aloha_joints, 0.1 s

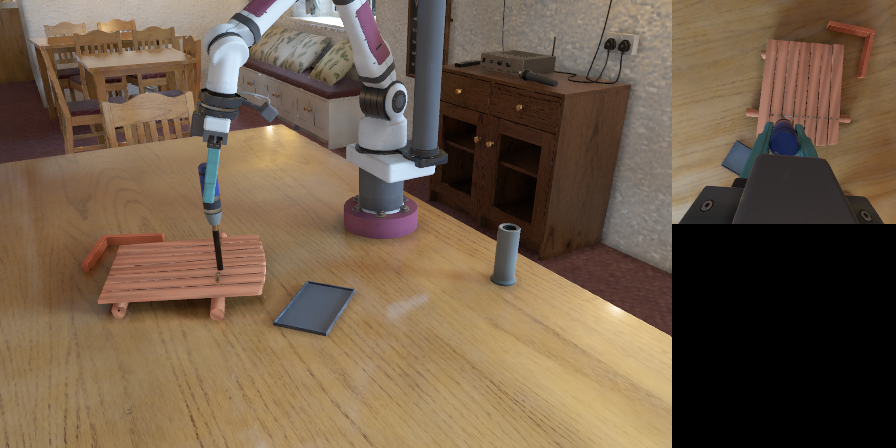R joints -19 22 100 -26 58 30, 419 106 196, 19 -8 -98, -35 -94 1, 30. Camera 664 1038 550, -43 -81 -41, -88 47 -1
[-0.325, 0.387, 1.743, -0.449, 1.013, 0.518, 0.38]

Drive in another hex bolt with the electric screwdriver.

[-0.324, 0.397, 1.724, -0.441, 1.014, 0.512, 0.25]
